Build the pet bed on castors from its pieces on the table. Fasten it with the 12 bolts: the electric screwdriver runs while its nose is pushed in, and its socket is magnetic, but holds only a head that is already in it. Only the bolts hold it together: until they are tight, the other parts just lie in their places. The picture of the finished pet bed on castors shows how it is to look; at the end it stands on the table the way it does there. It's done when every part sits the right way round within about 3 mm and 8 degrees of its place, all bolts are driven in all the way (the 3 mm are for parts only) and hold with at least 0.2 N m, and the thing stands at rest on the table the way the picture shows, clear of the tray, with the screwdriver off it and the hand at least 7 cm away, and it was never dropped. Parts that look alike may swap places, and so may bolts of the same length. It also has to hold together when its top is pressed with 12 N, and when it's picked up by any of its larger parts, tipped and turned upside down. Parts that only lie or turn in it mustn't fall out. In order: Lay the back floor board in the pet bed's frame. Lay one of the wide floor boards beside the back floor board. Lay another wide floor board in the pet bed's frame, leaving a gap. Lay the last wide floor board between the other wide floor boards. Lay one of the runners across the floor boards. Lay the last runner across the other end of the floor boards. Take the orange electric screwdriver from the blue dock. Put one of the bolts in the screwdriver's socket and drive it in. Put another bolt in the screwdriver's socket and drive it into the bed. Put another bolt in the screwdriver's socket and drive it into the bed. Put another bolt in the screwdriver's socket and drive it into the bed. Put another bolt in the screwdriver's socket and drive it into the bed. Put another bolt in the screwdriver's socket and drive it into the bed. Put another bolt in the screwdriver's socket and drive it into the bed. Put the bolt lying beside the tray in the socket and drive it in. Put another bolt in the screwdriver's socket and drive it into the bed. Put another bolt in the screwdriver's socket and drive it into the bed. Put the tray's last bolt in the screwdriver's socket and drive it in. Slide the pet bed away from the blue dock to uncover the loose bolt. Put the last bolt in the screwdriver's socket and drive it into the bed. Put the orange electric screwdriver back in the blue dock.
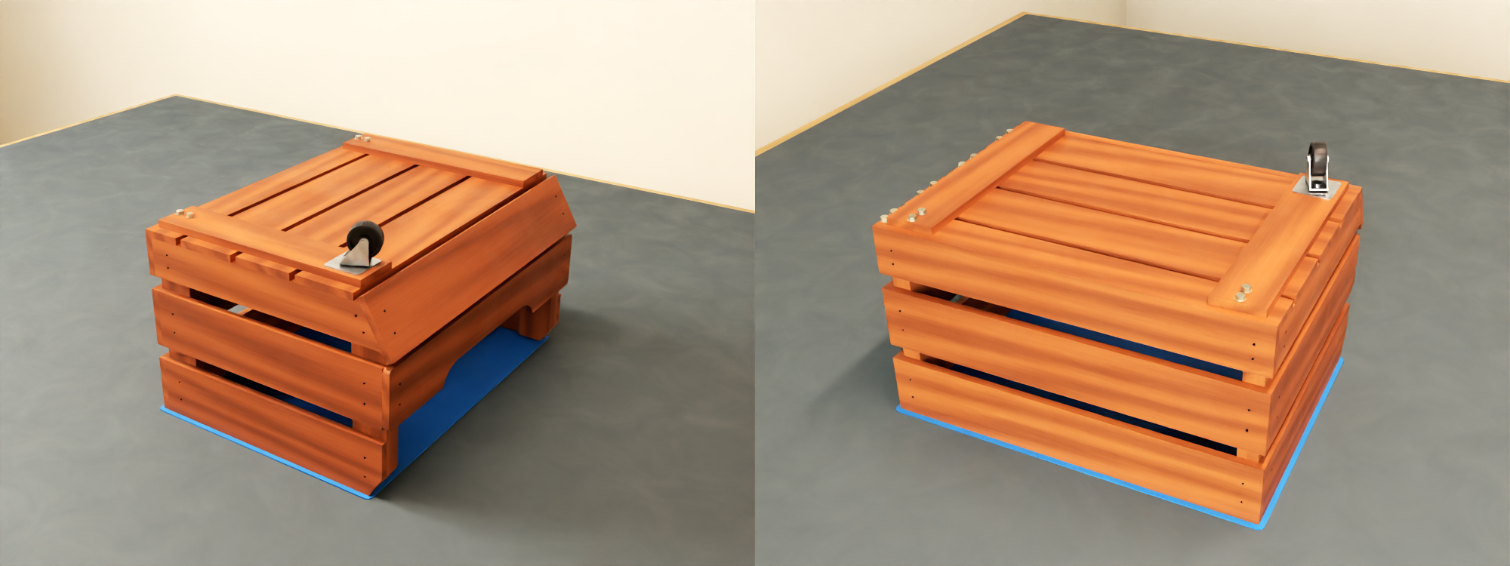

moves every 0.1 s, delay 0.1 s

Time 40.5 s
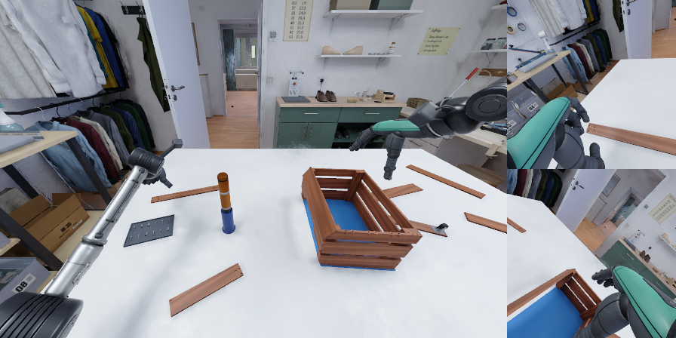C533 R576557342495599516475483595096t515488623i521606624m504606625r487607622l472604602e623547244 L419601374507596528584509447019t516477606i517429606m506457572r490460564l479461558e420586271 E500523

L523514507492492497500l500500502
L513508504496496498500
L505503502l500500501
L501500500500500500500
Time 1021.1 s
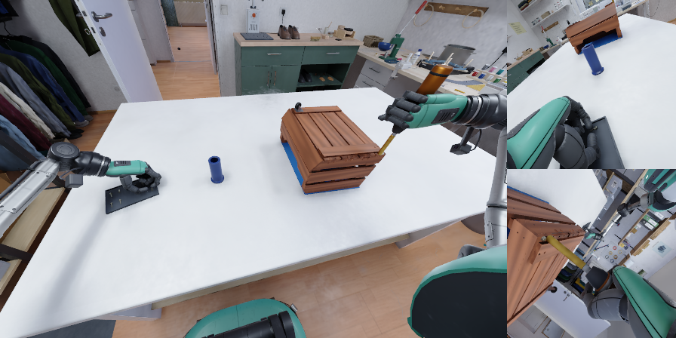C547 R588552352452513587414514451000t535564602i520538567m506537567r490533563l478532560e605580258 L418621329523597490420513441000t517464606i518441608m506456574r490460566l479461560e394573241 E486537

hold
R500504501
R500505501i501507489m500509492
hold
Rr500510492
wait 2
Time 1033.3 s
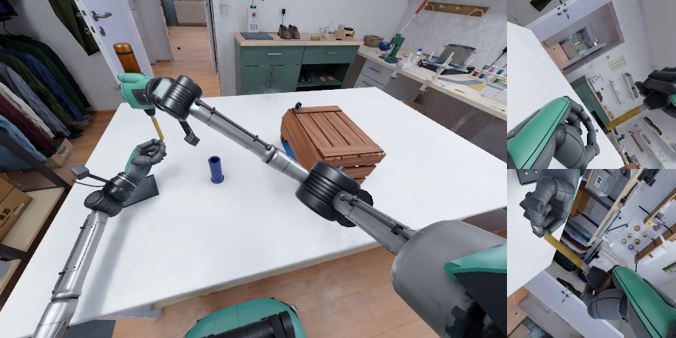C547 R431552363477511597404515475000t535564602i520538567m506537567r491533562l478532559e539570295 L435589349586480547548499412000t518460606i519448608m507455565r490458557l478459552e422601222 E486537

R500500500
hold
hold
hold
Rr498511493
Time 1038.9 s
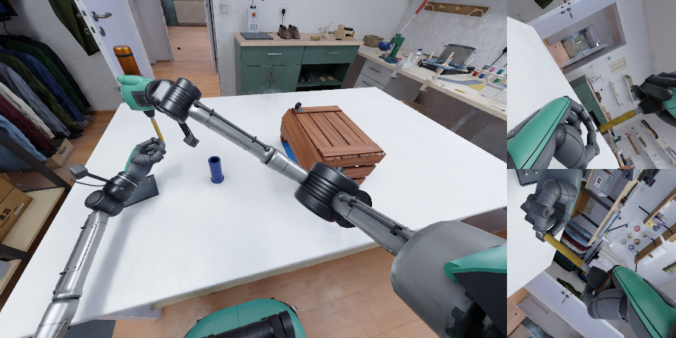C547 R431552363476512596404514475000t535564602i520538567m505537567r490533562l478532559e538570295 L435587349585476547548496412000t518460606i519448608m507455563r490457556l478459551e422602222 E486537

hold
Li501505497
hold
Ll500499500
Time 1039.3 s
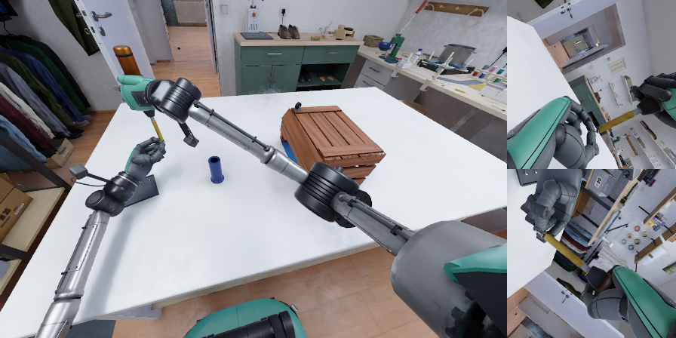C547 R431552363476512596404514475000t535564602i520539567m505537567r491533562l478532559e538570295 L436586349584475547548496412000t517460606i520448609m507455563r490457556l478459551e423602222 E486537

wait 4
L500499499
hold
hold
hold
Lt502495497
hold
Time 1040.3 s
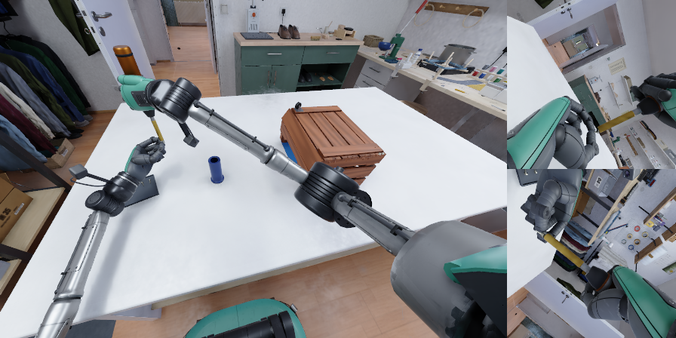C547 R431552363476512596404514475000t535564602i520539567m505537567r491533562l478532559e538570295 L435586348584475547548496412000t517460606i520448609m507455563r490457556l478458551e422602222 E486537

Rm500510492l500508490
hold
hold
hold
Li500505496
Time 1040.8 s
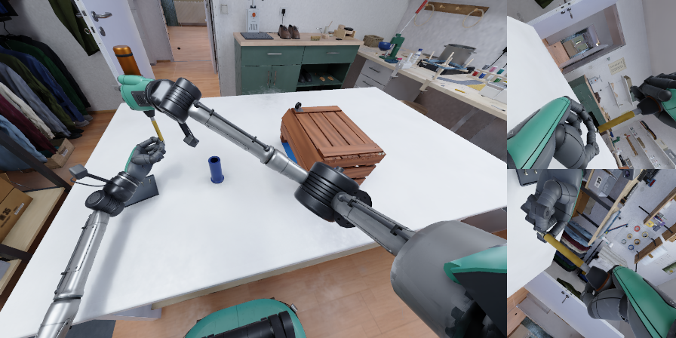C547 R431552363476512596404514475000t535564602i520539567m505537567r491533562l478532559e538570295 L435586348584475547548496412000t518460606i520448609m507455563r490457556l478458551e422602222 E486537

Rr499510492
hold
hold
Rl500508489
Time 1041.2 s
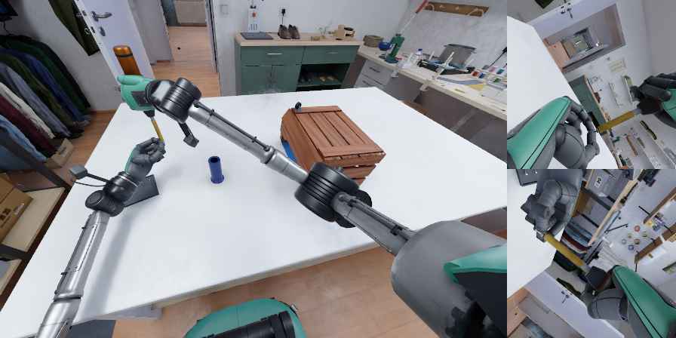C547 R431552363476512596404514475000t535564602i520539567m505537567r491533562l478532559e538570295 L435586348584475547548496412000t518460606i519448608m507455563r490457556l478458551e422602222 E486537

Rl501507489
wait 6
L500499499
Rl500507489
hold
L501500499i501506496
hold
hold
hold
hold
hold
Lt500495498
hold
hold
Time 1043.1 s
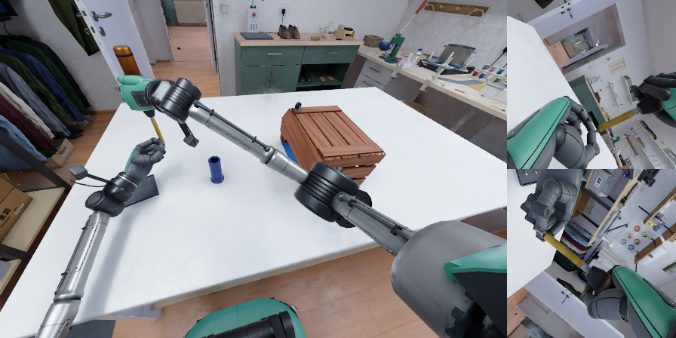C547 R431552363476512596404514475000t535564602i520539567m506537567r491533562l478532559e538570295 L436586348584475547548496412000t518460606i519448608m507455563r490457556l478458551e423602222 E486537

hold
Lt501495497
hold
hold
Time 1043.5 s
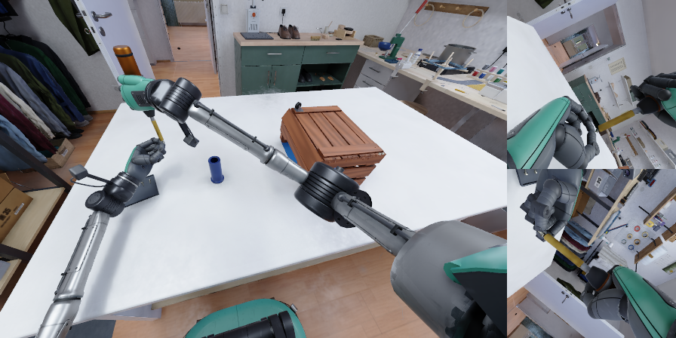C547 R431553363476512596404514475000t535564602i520539567m506537567r491533562l478532559e538570295 L436586348584475547548496412000t518460606i519448608m507455563r490457556l478458551e423602222 E486537

hold
hold
Rm500510493
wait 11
L499499499
hold
hold
Li501505497
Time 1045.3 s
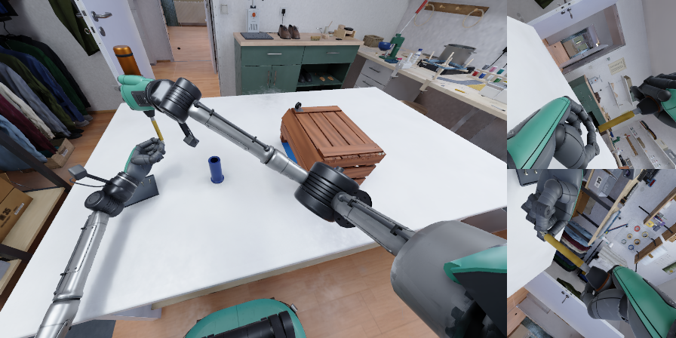C547 R431552363476512596404514475000t535564602i520539567m506537567r491533562l478532559e538570295 L435586348584475547548496412000t518460606i519448608m507455563r490457556l478458551e422602222 E486537

hold
hold
hold
hold
hold
Rm499509492
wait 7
Rr498510492
Rm500510493
hold
hold
Rl501507489
Rr499510492
Lt501494497
hold
hold
Ri500507490
hold
hold
Rl500507489
L500499500
Rm500510492
L500498500
hold
hold
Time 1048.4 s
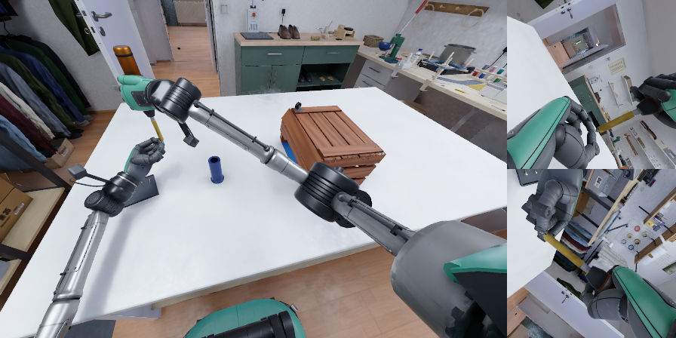C547 R431553363476512596404514475000t535564602i520538567m505537567r491533562l478532559e538570295 L435586348584475547548496412000t518460606i519448608m507455563r490457556l478458551e422602222 E486537

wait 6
Rr499510492l501507489
hold
L501498499
hold
Ri501507490
hold
hold
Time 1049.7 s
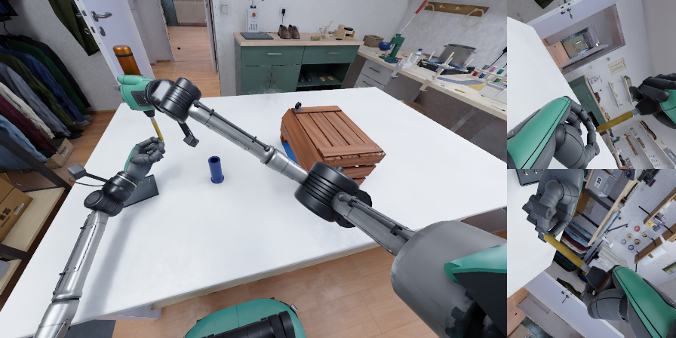C547 R431552363476512596404514475000t535564602i520538567m506537567r491533562l478532559e538570295 L435586348584475547548496412000t518460606i519448608m507455563r490457556l478458551e422602222 E486537

hold
Rm500510493
Rl500507489
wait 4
L500500500
L500501500
L500502499499500501500e495498499
L500502499499500503500
L499502499500500505500
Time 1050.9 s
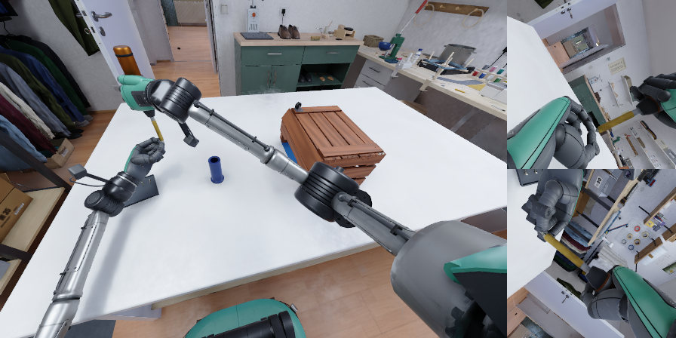C547 R431553363476512596404514475000t535564602i520538567m506537567r491533562l478532559e538570295 L435587348585476547548496412000t518460606i519448608m507455563r490457556l478458551e421601221 E486537

L500503500501500505500
hold
hold
L500499499500500501500
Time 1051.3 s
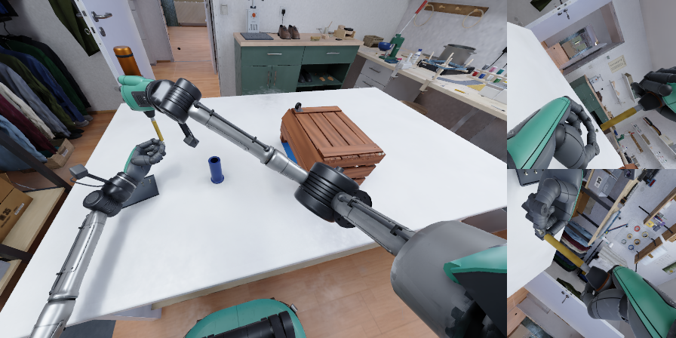C547 R431553363476512596404514475000t535564602i520538567m506537567r491533562l478532559e538570295 L435588348586480547548499412000t518460606i519448608m507455563r490457556l478458551e421601222 E486537

Lt501494496
hold
hold
hold
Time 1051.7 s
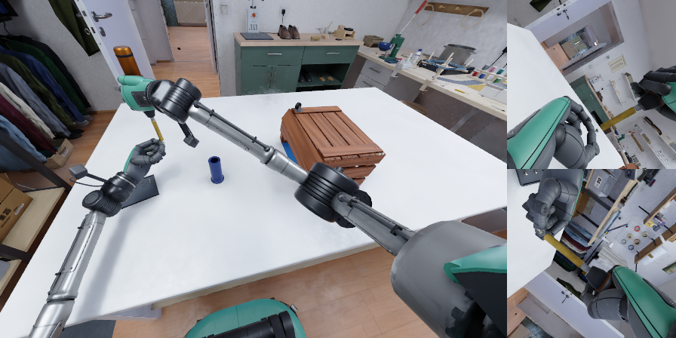C547 R431553363476512596404514475000t535564602i520539567m506537567r491533562l478532559e538570295 L435588348586481547548500412000t518460606i519448608m507455563r490457556l478458551e420601221 E486537

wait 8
Ri500508490m500509492
hold
hold
hold
hold
hold
hold
hold
Rm499510493
Rl501507488
hold
hold
hold
hold
hold
Rl501507489
hold
hold
Ri501507490m500510492
Rl499510488
hold
hold
hold
Rm500510493
hold
hold
hold
hold
Li501505498
hold
Rl499510489
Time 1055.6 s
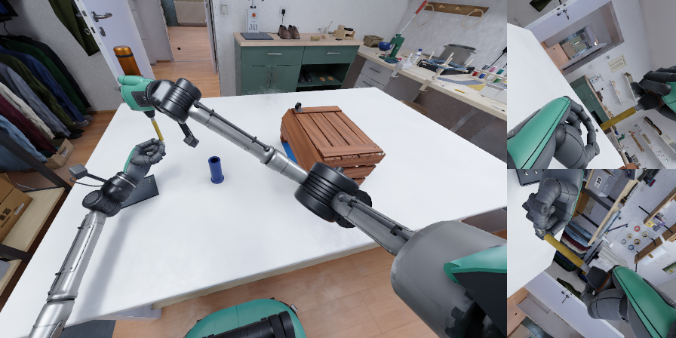C547 R431553363476512596404514475000t535564602i520538567m505537567r491533562l478532559e538570295 L435588348586481547548500412000t518460606i519448608m507455563r490457556l478458551e420601221 E486537

hold
hold
hold
hold
hold
Rl500509489
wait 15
Ri500508490l499509488
hold
hold
hold
hold
hold
Rl500509488
hold
hold
hold
Rr498510493
hold
hold
L500499500500500498500
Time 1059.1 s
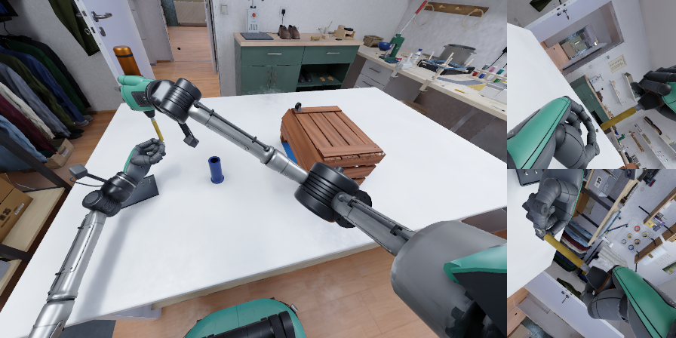C547 R431553363476512596404514475000t535564602i520539567m505537567r490533562l478532559e538570295 L435588348586481547548500412000t518460606i519448608m507455563r490457556l478458551e420601221 E486537

Ri501508490 L500499500499500497500
L501498499499500496500
L501497499500500496500
Rr499510492
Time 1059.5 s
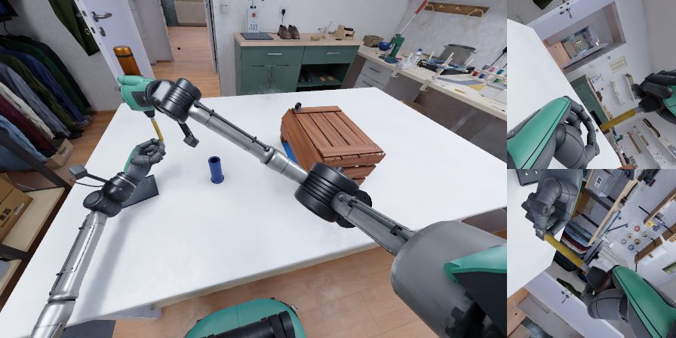C547 R431553363476512596404514475000t535564602i520539567m505537567r490533562l478532559e538570295 L435587348585477547548496412000t518460606i519448608m507455563r490457556l478458551e421601221 E486537

L500498500501500498500
hold
Rl500509488
L500499499
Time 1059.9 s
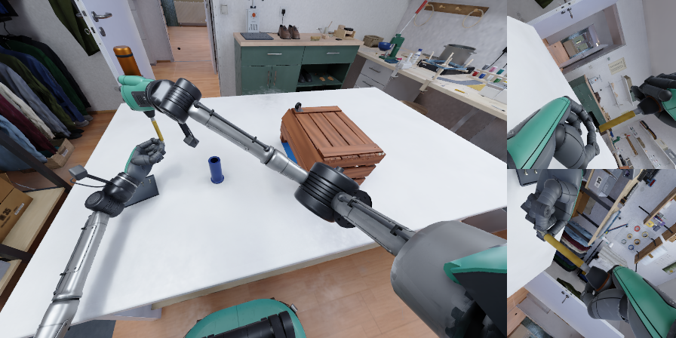C547 R431553363476512596404514475000t535564602i520539567m505537567r490533562l478532559e538570295 L435587348584475547548496412000t518460606i519448608m507455563r490457556l478458551e422602222 E486537

Rm500509492
hold
hold
hold
hold
hold
Rr499510492
hold
Rm500510493
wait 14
Rm499510493
hold
hold
hold
L501498500
hold
L500498500
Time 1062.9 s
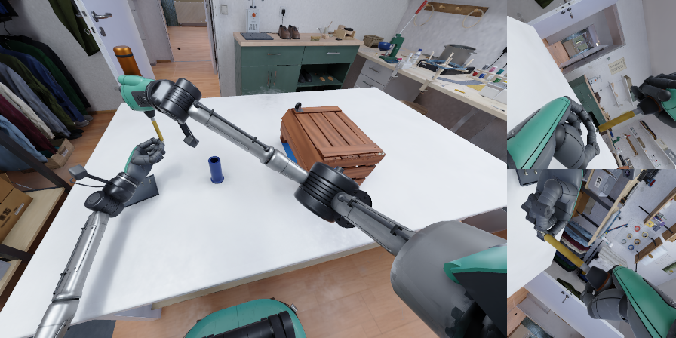C547 R431553363476512596404514475000t535564602i520539567m505537567r491533562l478532559e538570295 L435586348584475547548496412000t518460606i519448608m507455563r490457556l478458551e422601222 E486537

L500498499
hold
hold
hold
Rm500510492l499508488
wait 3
